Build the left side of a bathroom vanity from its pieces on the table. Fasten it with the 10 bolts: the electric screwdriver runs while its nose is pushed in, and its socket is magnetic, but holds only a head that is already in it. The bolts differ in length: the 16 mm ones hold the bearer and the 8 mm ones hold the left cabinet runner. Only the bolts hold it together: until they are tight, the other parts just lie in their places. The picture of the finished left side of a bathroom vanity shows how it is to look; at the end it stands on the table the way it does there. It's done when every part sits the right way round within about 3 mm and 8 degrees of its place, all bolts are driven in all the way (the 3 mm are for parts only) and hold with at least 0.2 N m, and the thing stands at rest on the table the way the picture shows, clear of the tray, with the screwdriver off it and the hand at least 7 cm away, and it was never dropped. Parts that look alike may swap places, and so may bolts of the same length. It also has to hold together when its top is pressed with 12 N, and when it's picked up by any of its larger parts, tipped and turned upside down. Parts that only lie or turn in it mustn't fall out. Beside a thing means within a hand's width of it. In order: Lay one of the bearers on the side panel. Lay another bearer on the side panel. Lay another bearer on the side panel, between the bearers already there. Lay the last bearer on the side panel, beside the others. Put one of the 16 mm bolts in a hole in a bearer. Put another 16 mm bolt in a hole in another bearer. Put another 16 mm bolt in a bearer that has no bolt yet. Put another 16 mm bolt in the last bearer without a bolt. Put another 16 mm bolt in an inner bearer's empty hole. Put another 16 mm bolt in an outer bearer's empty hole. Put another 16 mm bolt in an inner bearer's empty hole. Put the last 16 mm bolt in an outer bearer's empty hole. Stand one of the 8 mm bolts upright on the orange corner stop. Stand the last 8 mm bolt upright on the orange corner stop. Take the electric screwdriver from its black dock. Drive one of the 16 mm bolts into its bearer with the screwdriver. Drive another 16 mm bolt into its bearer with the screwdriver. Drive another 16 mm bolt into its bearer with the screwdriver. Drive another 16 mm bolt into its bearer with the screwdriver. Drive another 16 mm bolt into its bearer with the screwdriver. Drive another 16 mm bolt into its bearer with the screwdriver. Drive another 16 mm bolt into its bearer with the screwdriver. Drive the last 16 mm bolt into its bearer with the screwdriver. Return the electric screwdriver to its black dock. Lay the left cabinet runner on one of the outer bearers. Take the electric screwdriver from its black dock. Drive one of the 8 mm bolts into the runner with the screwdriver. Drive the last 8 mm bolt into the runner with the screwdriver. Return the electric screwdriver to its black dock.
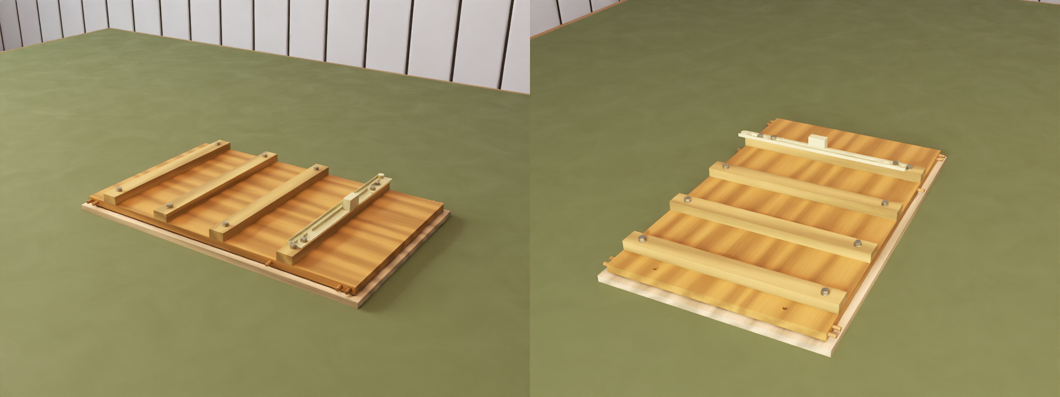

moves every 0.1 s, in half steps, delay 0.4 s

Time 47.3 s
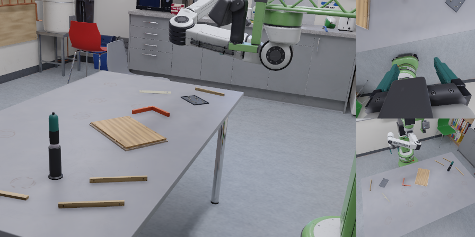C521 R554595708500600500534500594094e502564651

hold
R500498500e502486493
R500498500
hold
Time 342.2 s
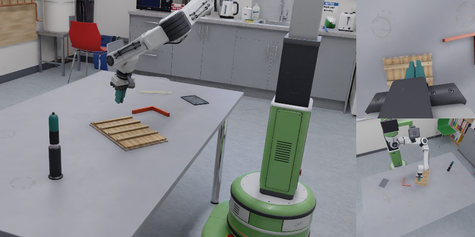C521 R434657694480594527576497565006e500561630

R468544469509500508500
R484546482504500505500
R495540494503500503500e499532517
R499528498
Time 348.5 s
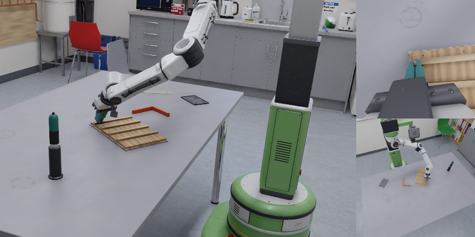C521 R418672676465585540576500565006e510584637

hold
R500502500
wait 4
R500502500
R500502497
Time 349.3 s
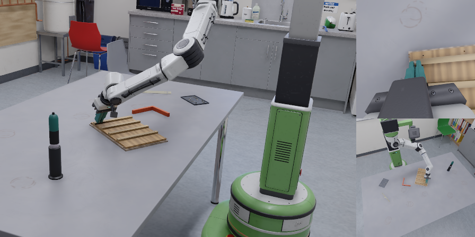C521 R418673676465585540576500565006e510584637

R500504497
R500500500
hold
hold
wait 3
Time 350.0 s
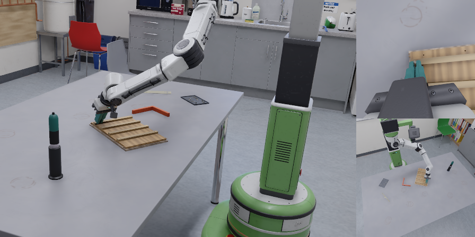C521 R418673676465585540576500565006e510584637

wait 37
R502500499
R502502499
R500502500
R500504500
hold
R501502502
R501500502
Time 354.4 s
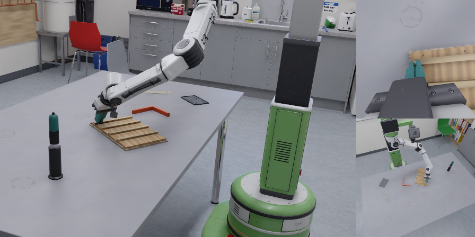C521 R418673676465585540576500565006e510585637

hold
hold
hold
hold
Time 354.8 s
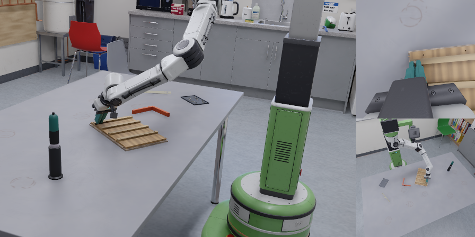C521 R418674676465585540576500565006e510585638

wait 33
R500500500500500500508
hold
hold
hold
hold
hold
hold
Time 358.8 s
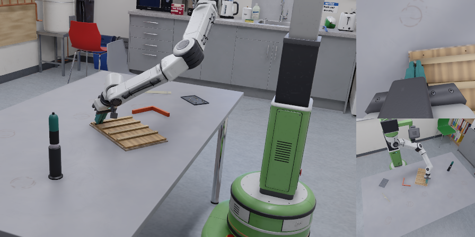C521 R418674676465585540576500565006e510585638

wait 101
R500496500
R500492500
R502482499
R503470500
R508456506500500497500
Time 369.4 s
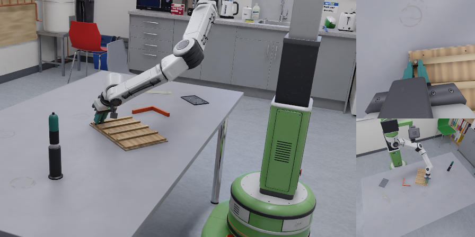C521 R418674676465585540576500565014e510585637

R519446518503496492500
R533446532504492486500e495442473
R549462550504490478500
R562480565506486471500
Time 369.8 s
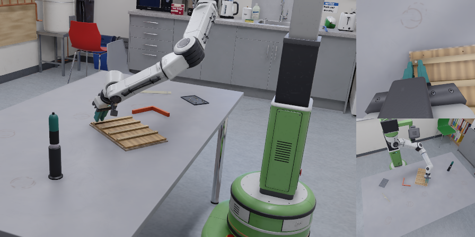C521 R418669676465585540576500565014e511581635

R570488574506484468500
R573490577505484466500e468466496
R574490576504484465500
R574488573502484466500
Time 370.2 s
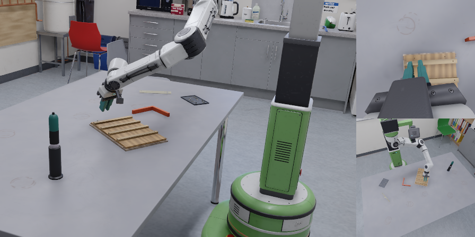C521 R427660684474588540571489570014e509570630

R574488573502482466500
R574488573502482466500e464490510
R574490573500484466500
R573490572500484466500
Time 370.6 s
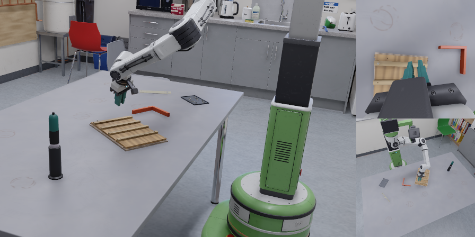C521 R442657700491591541556471577014e503564630

R576492572500484466500
R576492575498482467500
R571494576495484467500e451522532
R568498576494484466500
